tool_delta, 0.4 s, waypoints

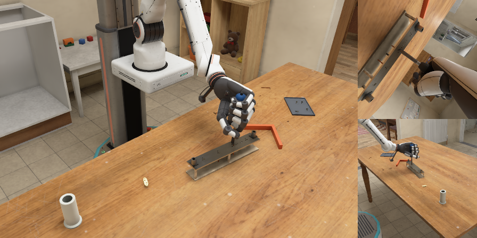R 162 555 782, -28 19 -94, 95 20 -24, 0, tips 49 91 145, 29 59 91, 8 55 93, -14 50 86, -31 48 82. Base. Camera 717, 1 55 84, 100 -1 0

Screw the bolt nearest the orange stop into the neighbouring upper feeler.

R506500499499500498500t500501500i500507491m500509493r499509492l499509489 B500500500
